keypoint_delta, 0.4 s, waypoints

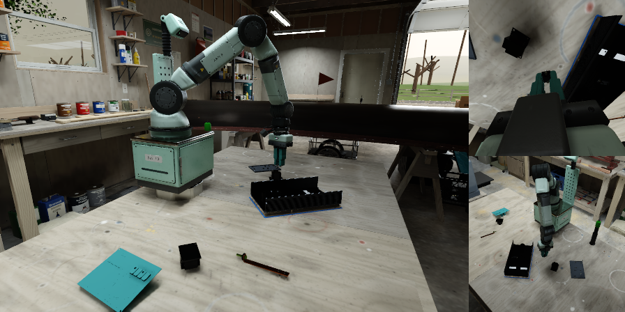R 198 312 1056, 1 100 -5, 64 -5 -76, 16. Camera 418, 0 26 97, 100 -1 0

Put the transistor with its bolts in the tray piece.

R482500430502499483493502521
